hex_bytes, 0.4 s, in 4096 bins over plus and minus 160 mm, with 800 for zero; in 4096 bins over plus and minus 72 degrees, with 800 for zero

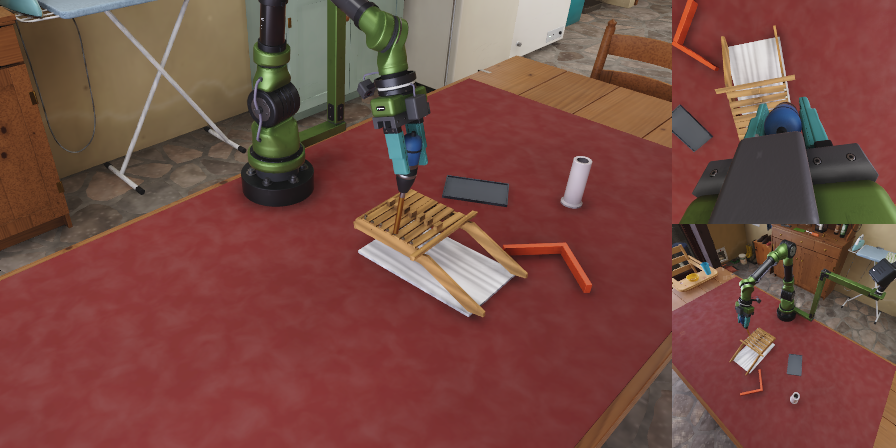R 133 526 926, 22 93 -28, -69 -5 -72, 40. Camera 771, 0 58 82, 100 -1 0

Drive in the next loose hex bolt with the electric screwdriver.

74C7CF79B7CF8BE7F6FF2
